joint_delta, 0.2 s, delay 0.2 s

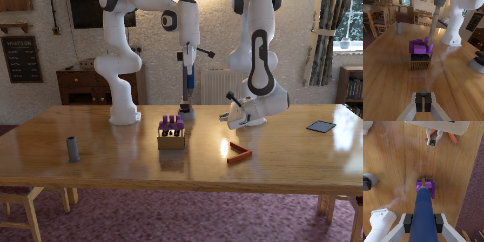R joints 21 -4 31 120 2 63 -39, 383 64 350, 0 1 -100, 100 0 0, 32. L joints 8 13 -11 148 73 78 29, 414 204 145, -17 -93 -33, -98 12 16, 3. Camera 1678 177 585, -93 -12 -34, -11 99 -4

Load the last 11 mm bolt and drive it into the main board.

R523603521394440514567468 L535544544504600518373497
